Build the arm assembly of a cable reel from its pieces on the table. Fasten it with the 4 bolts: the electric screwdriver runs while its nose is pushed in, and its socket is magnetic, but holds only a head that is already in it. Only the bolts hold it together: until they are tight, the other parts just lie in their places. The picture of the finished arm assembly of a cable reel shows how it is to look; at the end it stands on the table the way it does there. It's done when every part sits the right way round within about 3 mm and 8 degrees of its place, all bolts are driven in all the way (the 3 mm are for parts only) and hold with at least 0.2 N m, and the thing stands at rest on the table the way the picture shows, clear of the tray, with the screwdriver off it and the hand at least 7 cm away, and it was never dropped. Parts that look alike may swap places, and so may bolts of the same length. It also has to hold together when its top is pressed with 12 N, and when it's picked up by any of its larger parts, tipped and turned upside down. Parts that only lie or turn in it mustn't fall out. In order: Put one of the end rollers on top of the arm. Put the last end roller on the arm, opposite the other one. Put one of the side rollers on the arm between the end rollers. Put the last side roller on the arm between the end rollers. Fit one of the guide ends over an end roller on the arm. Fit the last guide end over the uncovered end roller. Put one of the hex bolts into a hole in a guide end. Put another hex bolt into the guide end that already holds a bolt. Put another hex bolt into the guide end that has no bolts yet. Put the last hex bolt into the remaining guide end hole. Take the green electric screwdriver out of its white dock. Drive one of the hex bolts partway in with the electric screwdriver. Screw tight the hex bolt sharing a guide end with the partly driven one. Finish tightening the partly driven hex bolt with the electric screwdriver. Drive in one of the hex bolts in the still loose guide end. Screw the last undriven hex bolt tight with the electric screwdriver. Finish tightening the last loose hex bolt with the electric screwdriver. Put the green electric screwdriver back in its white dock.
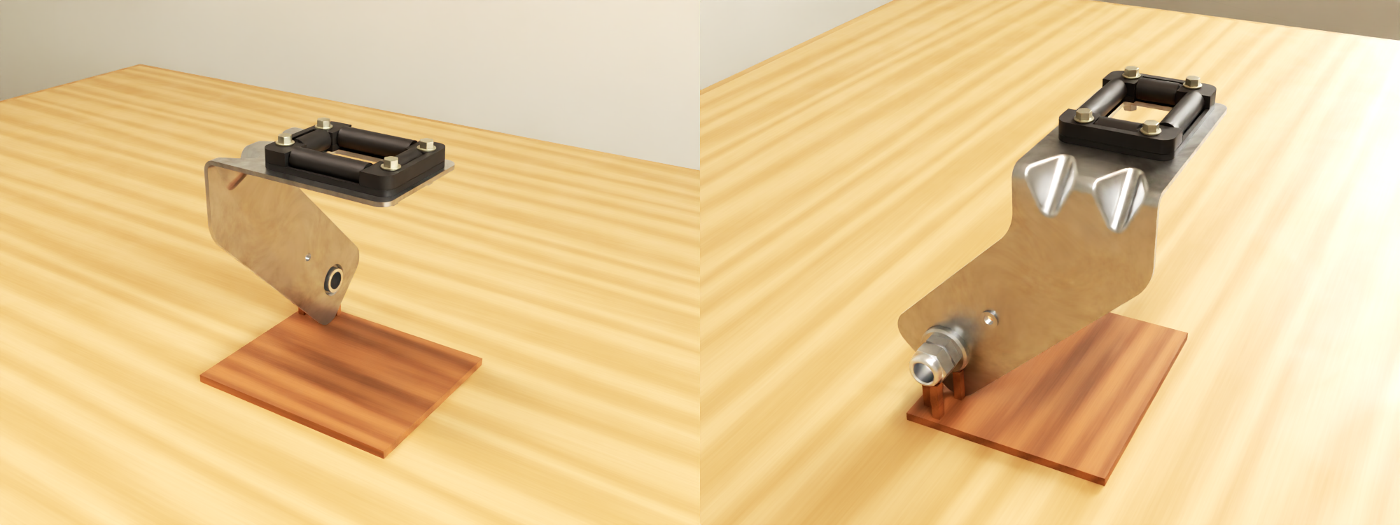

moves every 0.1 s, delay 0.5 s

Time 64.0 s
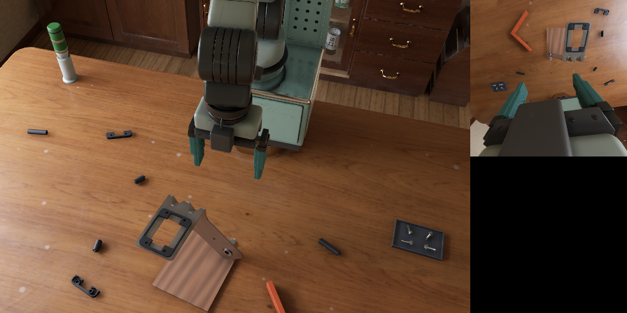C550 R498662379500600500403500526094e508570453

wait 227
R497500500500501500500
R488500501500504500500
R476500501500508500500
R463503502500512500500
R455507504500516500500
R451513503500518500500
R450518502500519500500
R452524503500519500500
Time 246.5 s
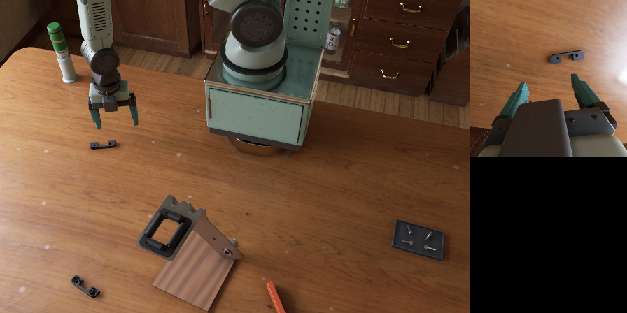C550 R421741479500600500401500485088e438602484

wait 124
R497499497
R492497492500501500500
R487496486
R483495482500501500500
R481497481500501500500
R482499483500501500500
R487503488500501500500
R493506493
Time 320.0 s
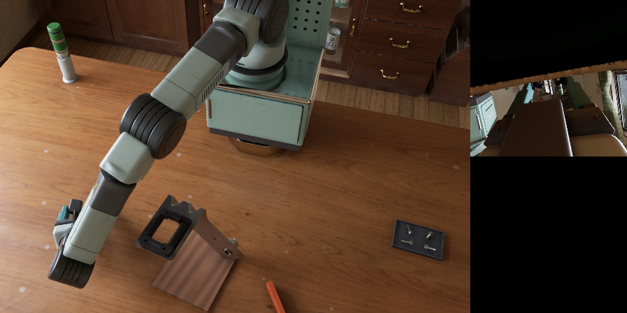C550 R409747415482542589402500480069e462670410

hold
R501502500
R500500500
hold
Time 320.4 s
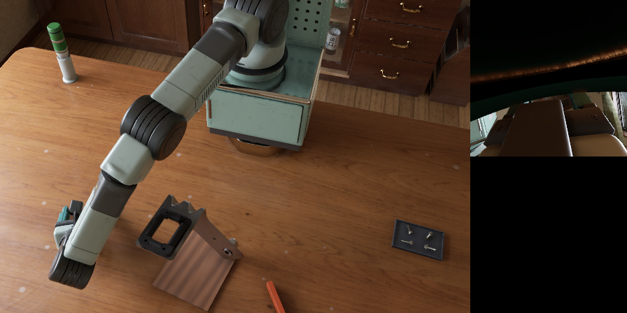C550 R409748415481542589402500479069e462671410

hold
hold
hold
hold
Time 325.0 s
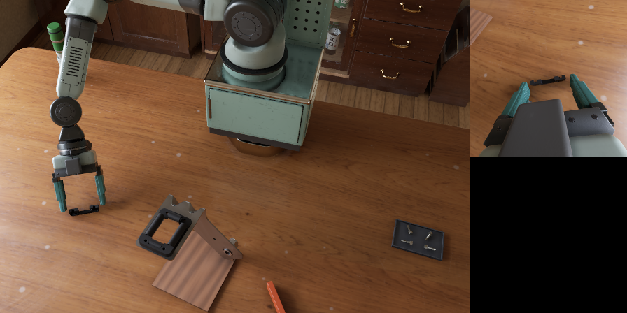C550 R409748416514573433402500479083e424652512

hold
R501501500
R501502500500499500460
R500502500500499500460
R500500499500500500460
R501500499500500500460
R500500500500500500490
R500500501500500500490
R500500500500500500490
hold
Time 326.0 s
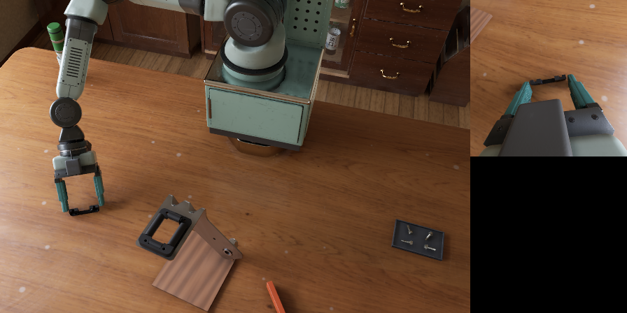C550 R409749416515573434402500479069e424652512

hold
hold
hold
hold
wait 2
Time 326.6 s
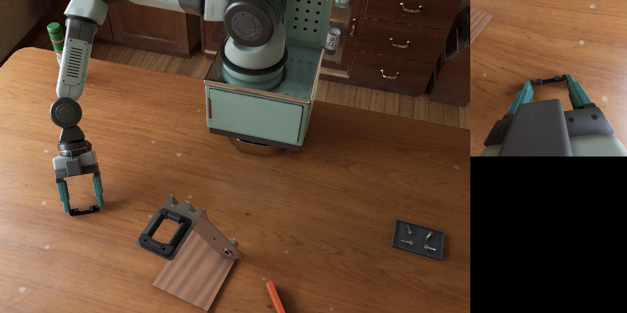C550 R409749416515573434402500478069e424652512

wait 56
R500498500
R500495500
R500491500
R500487500
R504481497503501501500
R510476491509504502500
R516473484515506503500
R521471479520507503500
R522470477522509503500
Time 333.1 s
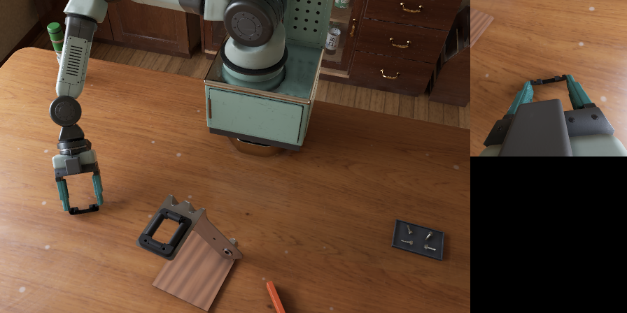C550 R410746416515573434402500478069e424649512

R522468477522510502500
R523467478522509501500
R525467477523509501500
R525467477523509500500
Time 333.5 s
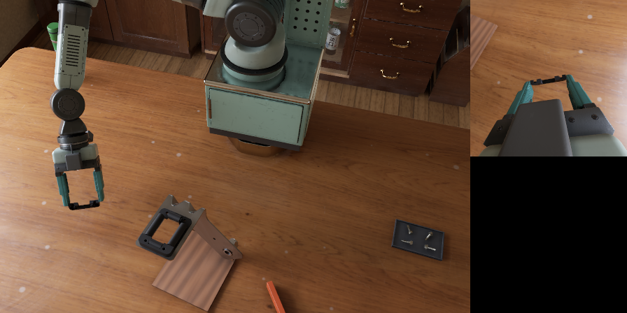C550 R413737412510581442401500483069e425630499

R526466478523509499500
R526467480523510498500
R528468480525510498500
R528470481526510496500
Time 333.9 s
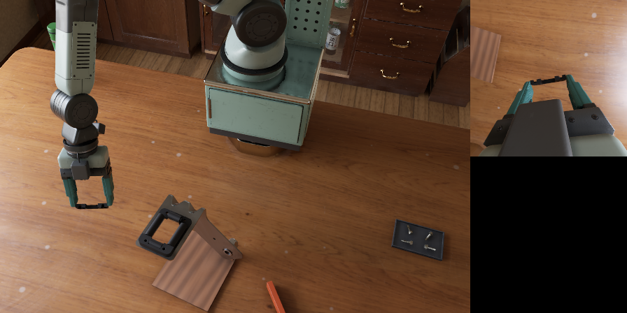C550 R423724403501595470400500497069e443601461

R527474482525510495500
R528476482523510494500
R531478481520509494500
R535484480519508494500
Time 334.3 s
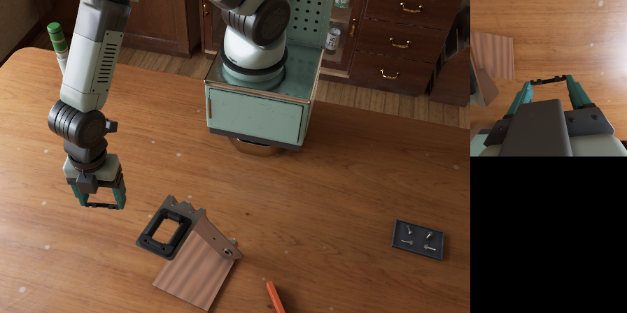C550 R434709393500600502401500511069e465592439

R539493481519508493500
R538501484519508492500
R531507489517507493500
R520510494512505494500
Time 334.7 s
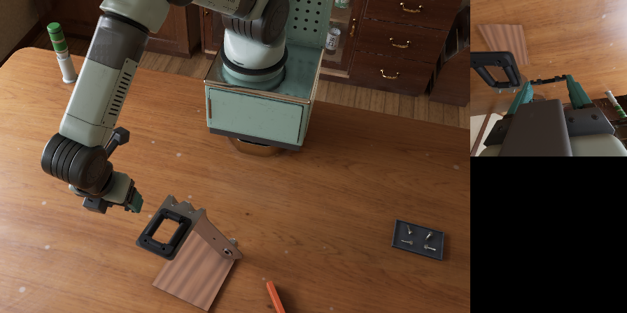C550 R448695384511591539404499528069e474602422

R512512497508504495500
R505509498505502497500
hold
hold
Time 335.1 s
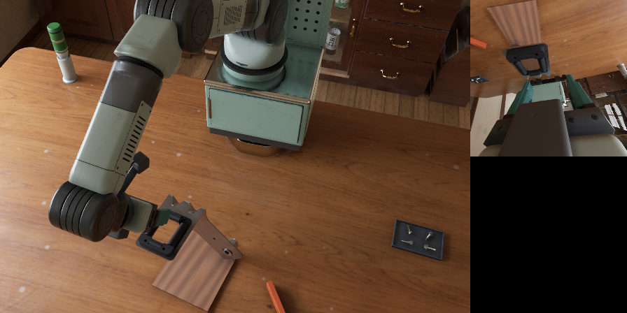C550 R464692376524577559408499539069e477618410

hold
hold
hold
hold
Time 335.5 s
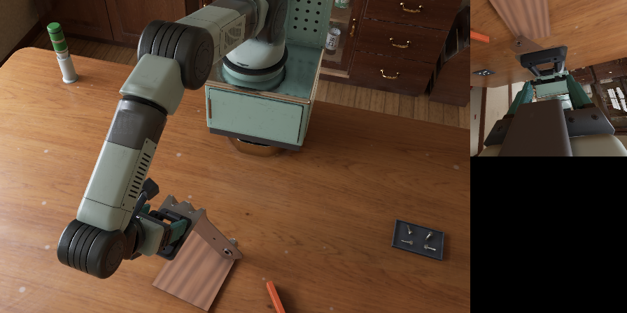C550 R468696374531569566410499543069e477625407

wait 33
R501501501
R502501503
R502501504
R502501505
R502501505
R503500505
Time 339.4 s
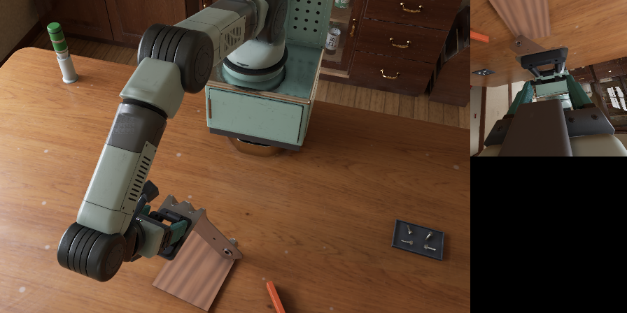C550 R468696375531568566410499543069e477626406

R503500505
R502501505
R502502505
R502501505
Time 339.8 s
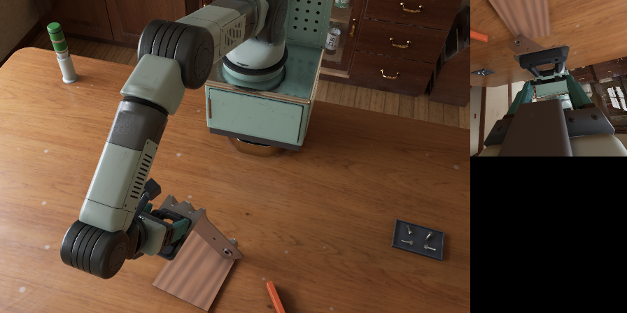C550 R469697376531568566410499543069e477623407

R502501505
R502501504499501499500
R502502504
R502502505500500500500
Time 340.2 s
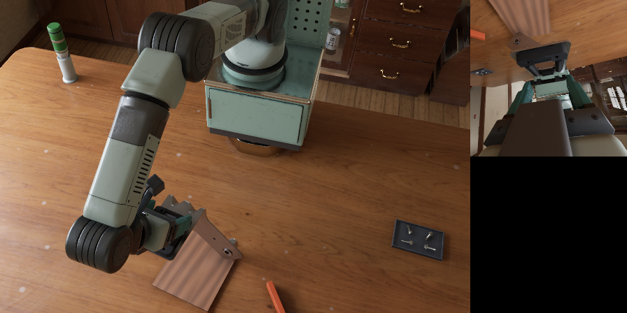C550 R470697378531568566410499543069e477621408

R502502504
R501502502
R500503501
hold
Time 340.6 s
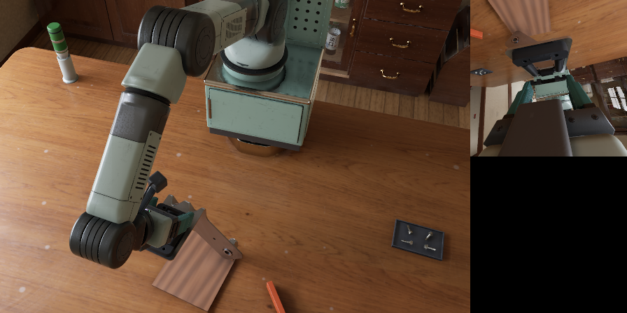C550 R471698380531568566410500543069e477619409

R499502500
hold
R500501500
R500502499
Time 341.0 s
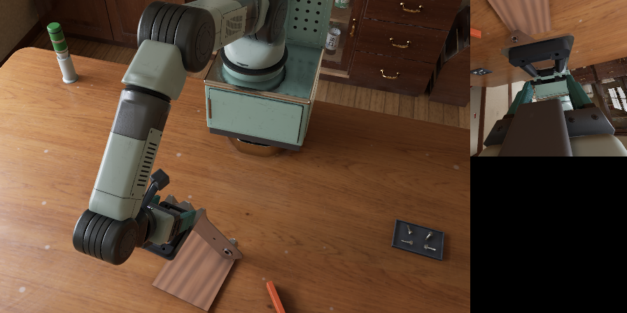C550 R472699382531568566410500543069e478618410

hold
R500502500
hold
R500503500
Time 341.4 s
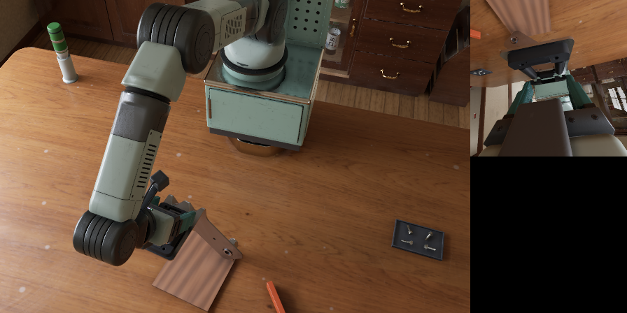C550 R471699382532568566410500543069e477618409

hold
R500500500
hold
hold
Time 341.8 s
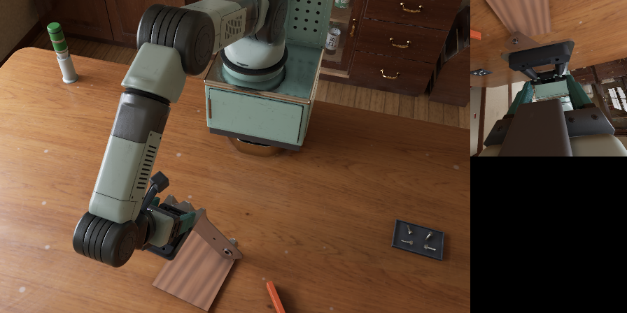C550 R471700382532568566410500543069e477619409

hold
hold
hold
hold
